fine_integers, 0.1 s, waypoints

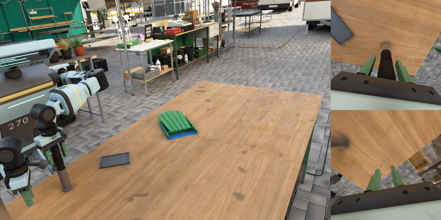R 514 -239 883, 0 0 -100, 87 -49 0, 30. L 439 -68 925, 0 0 -100, 0 -100 0, 55. Base. Camera 1332 -457 1484, -56 72 -41, 81 58 -9
51449,-23920,88264,-27128,-15812,-40,3000,43923,-6843,92501,31405,-54,-20,5549,0,0,0

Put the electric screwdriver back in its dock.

51466,-23864,88261,-27096,-15780,-185,2908,44023,-6796,92509,31425,56,71,5549,-55,5,1
